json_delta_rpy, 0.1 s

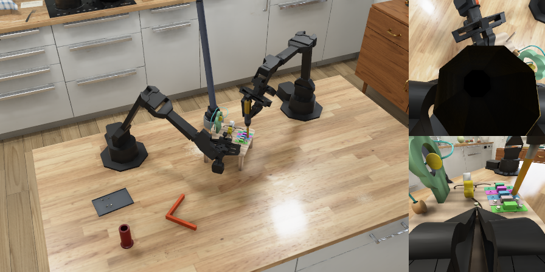R 266 -42 108, -68 62 -39, 67 74 1, 2. L 283 34 231, 13 -41 -90, -94 -34 2, 28. Camera 1589 -671 1310, -73 28 -63, 37 93 -1

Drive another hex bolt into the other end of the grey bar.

{"right": {"grip": 0.00}, "left": {"position": {"x": 0.6, "y": -1.0, "z": 5.3}, "rotation": {"roll": -0.3, "pitch": -0.2, "yaw": 0.0}, "grip": 0.34}}
